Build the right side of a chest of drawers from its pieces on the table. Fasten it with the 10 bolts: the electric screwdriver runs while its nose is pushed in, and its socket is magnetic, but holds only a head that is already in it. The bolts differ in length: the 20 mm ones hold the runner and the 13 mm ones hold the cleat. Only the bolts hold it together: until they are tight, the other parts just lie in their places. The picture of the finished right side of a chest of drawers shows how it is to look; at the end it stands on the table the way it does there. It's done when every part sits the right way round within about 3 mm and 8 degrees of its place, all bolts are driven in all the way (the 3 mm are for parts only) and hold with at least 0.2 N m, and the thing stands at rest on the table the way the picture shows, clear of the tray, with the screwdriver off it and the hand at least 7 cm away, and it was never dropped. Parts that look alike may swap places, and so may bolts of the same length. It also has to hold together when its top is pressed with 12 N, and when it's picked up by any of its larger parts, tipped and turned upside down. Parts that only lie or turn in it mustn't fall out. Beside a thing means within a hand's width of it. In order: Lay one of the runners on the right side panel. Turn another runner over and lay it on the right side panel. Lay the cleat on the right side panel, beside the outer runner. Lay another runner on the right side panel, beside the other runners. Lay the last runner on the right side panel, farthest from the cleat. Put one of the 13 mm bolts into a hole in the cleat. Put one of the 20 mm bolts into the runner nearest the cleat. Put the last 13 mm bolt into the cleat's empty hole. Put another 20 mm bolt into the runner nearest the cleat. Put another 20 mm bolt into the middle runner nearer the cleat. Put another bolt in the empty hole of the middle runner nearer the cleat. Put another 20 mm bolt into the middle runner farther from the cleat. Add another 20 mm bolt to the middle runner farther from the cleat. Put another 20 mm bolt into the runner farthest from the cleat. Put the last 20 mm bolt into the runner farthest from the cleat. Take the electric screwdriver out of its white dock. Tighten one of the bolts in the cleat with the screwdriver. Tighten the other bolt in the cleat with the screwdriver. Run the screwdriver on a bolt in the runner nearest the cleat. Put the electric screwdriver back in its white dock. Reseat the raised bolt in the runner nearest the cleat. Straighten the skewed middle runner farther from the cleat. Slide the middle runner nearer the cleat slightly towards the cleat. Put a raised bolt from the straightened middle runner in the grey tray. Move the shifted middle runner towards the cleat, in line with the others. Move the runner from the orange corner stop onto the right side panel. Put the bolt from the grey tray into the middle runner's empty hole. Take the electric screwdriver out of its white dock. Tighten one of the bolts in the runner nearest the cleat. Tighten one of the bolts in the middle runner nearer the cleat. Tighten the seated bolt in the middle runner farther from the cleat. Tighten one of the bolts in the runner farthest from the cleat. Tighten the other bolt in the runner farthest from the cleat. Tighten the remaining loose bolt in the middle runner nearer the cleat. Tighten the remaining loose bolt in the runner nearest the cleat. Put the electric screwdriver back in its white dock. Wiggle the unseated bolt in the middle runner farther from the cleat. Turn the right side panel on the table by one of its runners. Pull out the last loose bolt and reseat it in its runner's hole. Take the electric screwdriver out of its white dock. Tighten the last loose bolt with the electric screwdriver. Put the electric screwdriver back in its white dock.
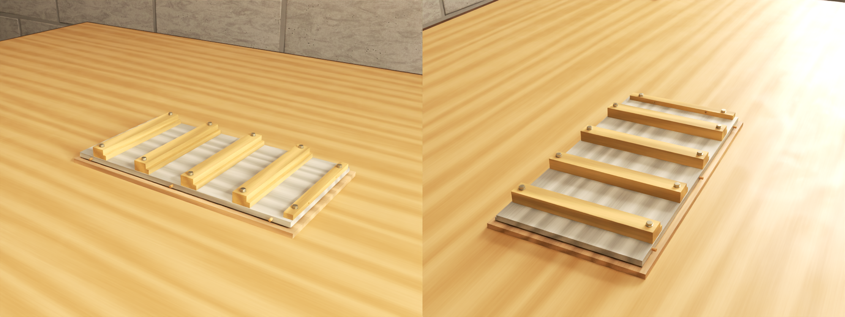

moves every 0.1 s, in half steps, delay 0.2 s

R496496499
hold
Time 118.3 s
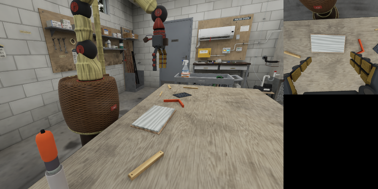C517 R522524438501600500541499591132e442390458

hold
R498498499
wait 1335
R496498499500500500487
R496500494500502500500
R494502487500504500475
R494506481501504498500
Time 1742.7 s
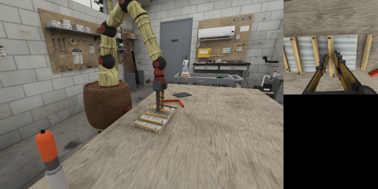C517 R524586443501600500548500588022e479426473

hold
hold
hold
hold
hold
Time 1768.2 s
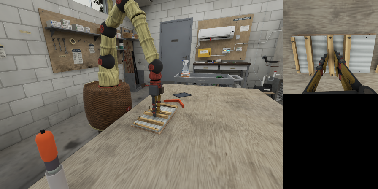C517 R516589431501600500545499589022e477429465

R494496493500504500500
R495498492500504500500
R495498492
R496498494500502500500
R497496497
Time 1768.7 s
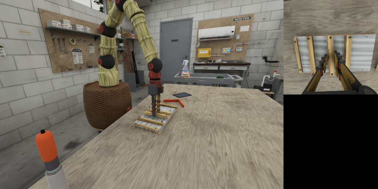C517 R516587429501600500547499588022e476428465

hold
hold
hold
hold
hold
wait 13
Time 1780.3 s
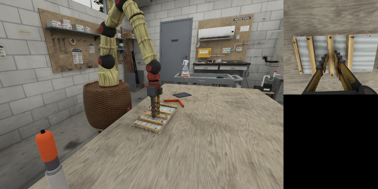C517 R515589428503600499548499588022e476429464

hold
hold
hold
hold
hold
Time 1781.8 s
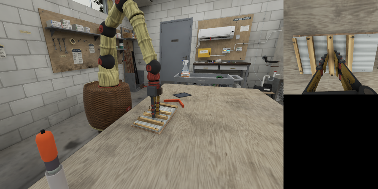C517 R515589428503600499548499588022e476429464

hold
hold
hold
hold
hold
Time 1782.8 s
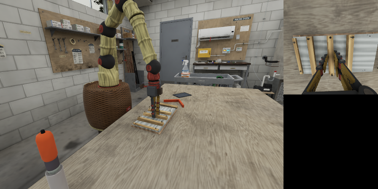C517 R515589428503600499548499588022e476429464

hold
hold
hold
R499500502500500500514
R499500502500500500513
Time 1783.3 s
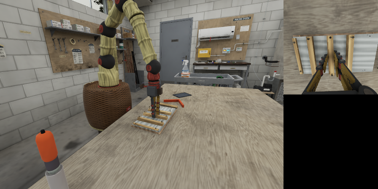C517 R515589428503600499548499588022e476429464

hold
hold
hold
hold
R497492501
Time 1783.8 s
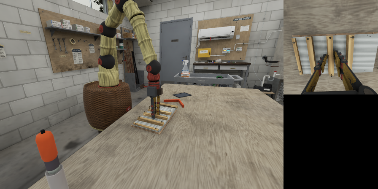C517 R515590428503600499548499588034e476429464

R497488501
R499480502500500500493
R504472501
R509462504499496497490
R517456506499490497500
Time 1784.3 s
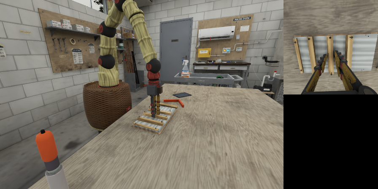C517 R515587429503600499548499588027e475428465

R529460513499482497500
R548470520498472495500
R565482525497464492500
R574490526497458490500
R566498523499462491500
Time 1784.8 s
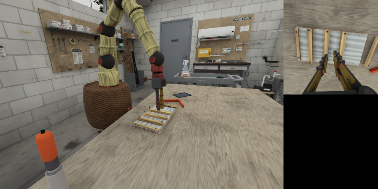C517 R524578432507600498532500595020e473424470

R553504518501470492500
R533510515500480494500
R514510509500490496500
R500506504501496498500
R497500501
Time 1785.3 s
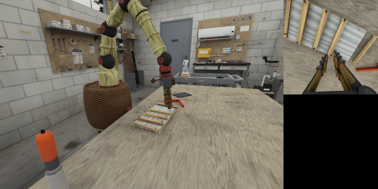C517 R538580437513599499505500600020e479426472

hold
hold
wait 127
R498494499
R498490499
R495484502500504500503
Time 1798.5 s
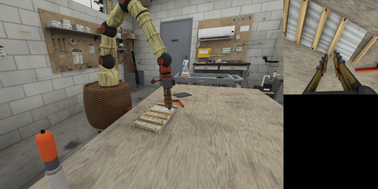C517 R538581437513599500505499600020e479427472

R490476505501514503500
R482470508500528506500
R473468513501546509500
R468474518503564510495
R466480517503580508500
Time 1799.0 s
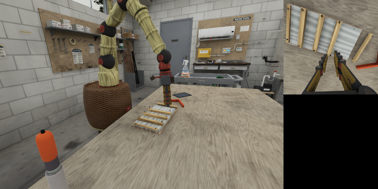C517 R536576438510599498520500598023e477424474

R469488514503590503500
R473492513502594501506
R477496510500594500500
R477498510498596499500
R479498511498596499500
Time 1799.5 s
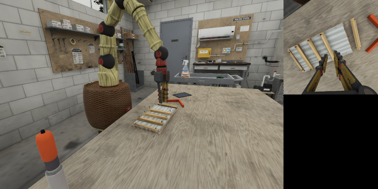C517 R528572443504600495587499549022e472420479

R479498509498596499500
R481498510497596501500
R481498510497596501500
R481498510497594501500
R479498511497594501500e508500497
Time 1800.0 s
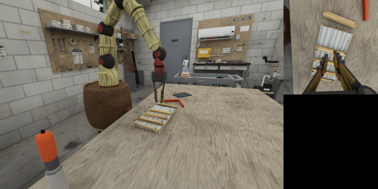C517 R523572445499600492596499472019e471419481

R476498512497594503500
R473500513495590509500
R469504514492582516500
R468508516491572524500
R468512516493560529500
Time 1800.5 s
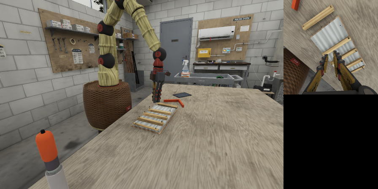C517 R517573448485599494536500407019e473420482

R473516513496544528500
R479514511498528521500
R486510508500516511500
R492504503
R496500500500502500500
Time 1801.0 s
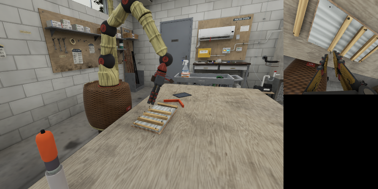C517 R511577452464593499501500400019e481425479

hold
hold
hold
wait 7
Re497512503
R498496499e491516507
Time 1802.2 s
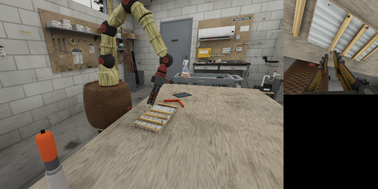C517 R511578452464593500499500400019e482426479

Re486520508
R500492500500500500500e486518508
Re486522508
R498496499e484524509
Re484526509
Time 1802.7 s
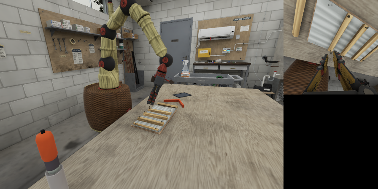C517 R511577452464593500499500400019e478430481

Re484528509
Re481528510
Re484530509
Re484530509
Re486530508
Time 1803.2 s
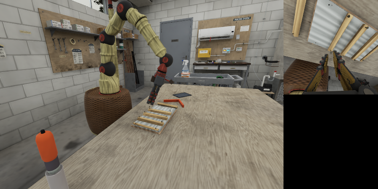C517 R511577452464593500499500400019e472435484

R498498499e486528508
Re489526506
Re492524503
Re495520502
R498500499
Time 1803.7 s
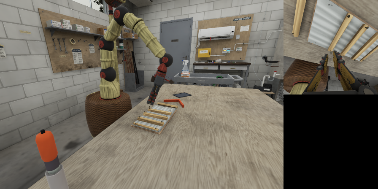C517 R511577452464593500499500400019e467442487

Re502514501
hold
hold
hold
hold
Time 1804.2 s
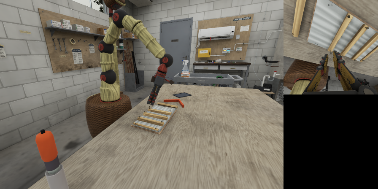C517 R511578452464593500499500400019e465445488

hold
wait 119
R497498501500500500503
R498502499
R500506500499500502496
R501512498500500504500
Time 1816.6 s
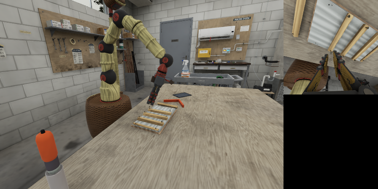C517 R511578452464593500499500400019e465445488

R499516497500500504491
R499518497500500504500
R498514499501500503490
R497512501499500502500
R497508501
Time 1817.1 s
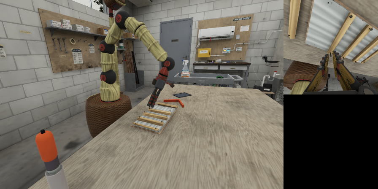C517 R511582452460592500499500400011e469447486

R497506501
R498502499
hold
hold
R498498499
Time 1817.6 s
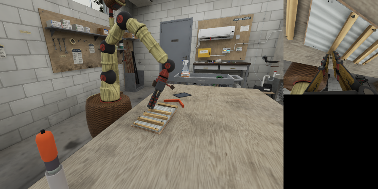C517 R511585452460591500499499400012e471448485

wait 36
R498498499
hold
R498500499
hold
hold
R498498499
hold
hold
hold
hold
hold
hold
hold
hold
hold
hold
hold
hold
hold
hold
hold
hold
hold
hold
hold
hold
hold
hold
hold
hold
hold
hold
hold
hold
R498498499
hold
hold
R498498499
hold
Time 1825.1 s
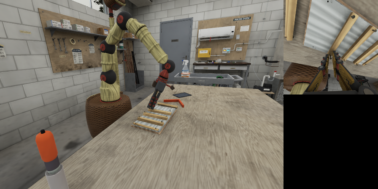C517 R511585451460591500499499400012e472449485

hold
hold
hold
hold
hold
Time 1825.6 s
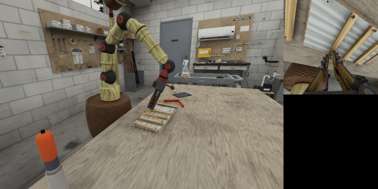C517 R511585451460591500499499400012e472449485

hold
hold
hold
hold
hold
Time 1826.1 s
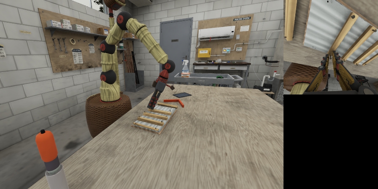C517 R511585451460591500499499400012e472449485

hold
R498500499
hold
hold
hold
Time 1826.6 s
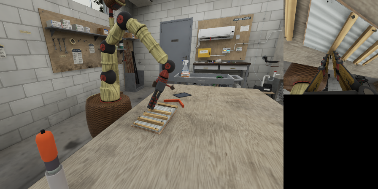C517 R511585451460591500499499400011e472449485

hold
hold
hold
hold
hold
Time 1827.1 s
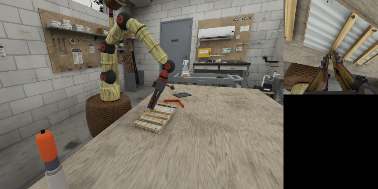C517 R511585451460591500499499400011e472449485

hold
hold
hold
hold
hold
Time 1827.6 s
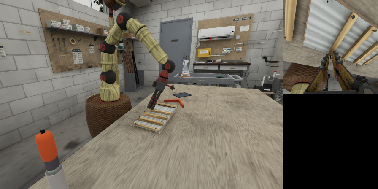C517 R511585451460591500499499400011e472449485

hold
hold
hold
hold
hold
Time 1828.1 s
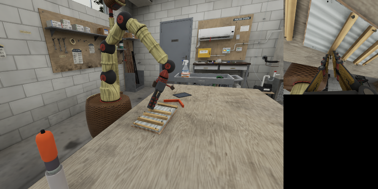C517 R511585451460591500499499400011e472449485

hold
hold
hold
hold
hold
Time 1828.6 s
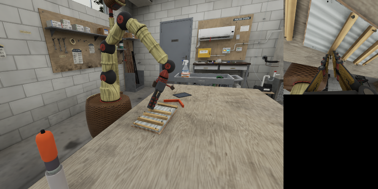C517 R511585451460591500499499400011e472449485

hold
hold
hold
hold
hold
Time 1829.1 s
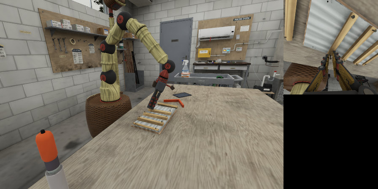C517 R511585451460591500499499400011e472449485

hold
hold
hold
hold
hold
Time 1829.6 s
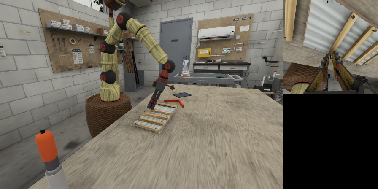C517 R511585451460591500499499400011e472449485

hold
hold
hold
hold
hold
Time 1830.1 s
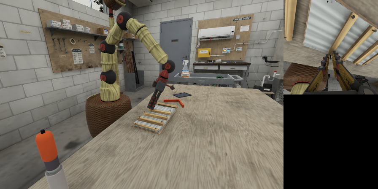C517 R511585451460591500499499400011e472449485

hold
hold
hold
hold
hold
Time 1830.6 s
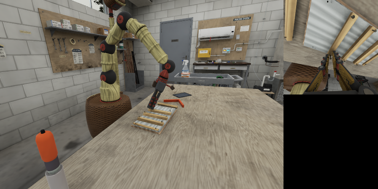C517 R511585451460591500499499400011e472449485

hold
hold
hold
hold
R497500501500500500495
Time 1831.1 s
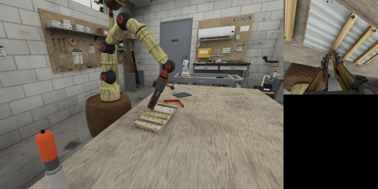C517 R511585451460591500499499400011e472449485

hold
hold
hold
hold
R498500499
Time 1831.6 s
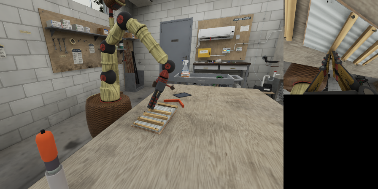C517 R511586451460591500499499400007e472449485

R498500499503500499497
hold
R498500499500500500500
hold
hold
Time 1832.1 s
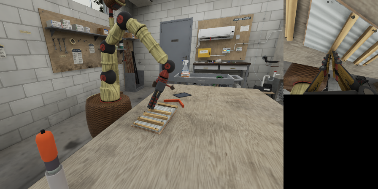C517 R512586451460592500499500400006e472449485

hold
hold
hold
hold
hold
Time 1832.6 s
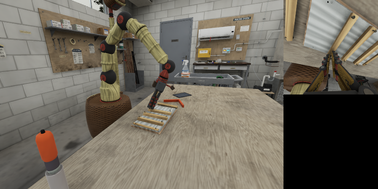C517 R512586452460592500499499400006e472449485

hold
hold
hold
hold
hold
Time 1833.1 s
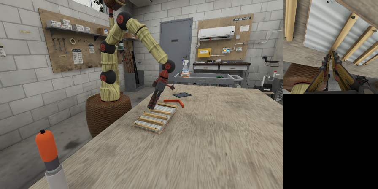C517 R512586452460592500499499400006e472449485

hold
R496500499501500503500
R497498501500500504500
R498498499501500509500
R498498499500500511500
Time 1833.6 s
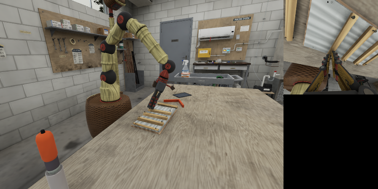C517 R512586451459591500499500400006e472449485

R498500499501500513500
R500498500501498513500
R498498499501500513500
R498500499502500511500
R498500499502500511500
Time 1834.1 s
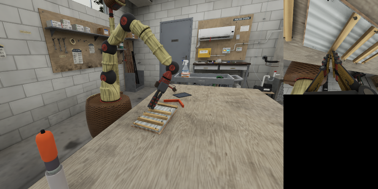C517 R512585452451587500499499400006e477451484

R498500499501500513500
R498500499501500513500
R498500499501500513500
R498500499500500511500
R498500499502500507500
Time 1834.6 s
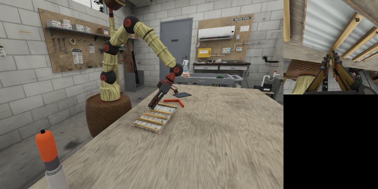C517 R513585452443582500499500400006e483455482

hold
hold
hold
hold
hold
